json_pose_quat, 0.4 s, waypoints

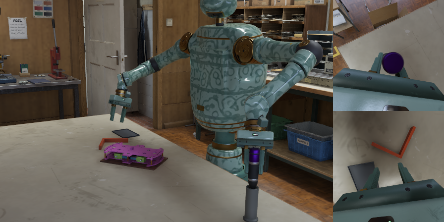R 434 -344 108, 28 14 -95, 94 16 30, 52. L 385 653 165, 32 38 -87, 77 -64 0, 31. Base. Camera 1195 1557 626, -47 -85 -23, -88 48 1
{"right": {"position": [0.434, -0.344, 0.108], "rotation": [0.065, 0.630, 0.760, 0.145], "gripper": 0.052}, "left": {"position": [0.385, 0.653, 0.165], "rotation": [0.110, -0.876, -0.408, -0.233], "gripper": 0.031}, "base": [0.000, 0.000, 0.000]}

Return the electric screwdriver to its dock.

{"right": {"position": [0.434, -0.344, 0.107], "rotation": [0.061, 0.630, 0.760, 0.147]}, "left": {"rotation": [0.105, -0.878, -0.409, -0.225], "gripper": 0.000}}
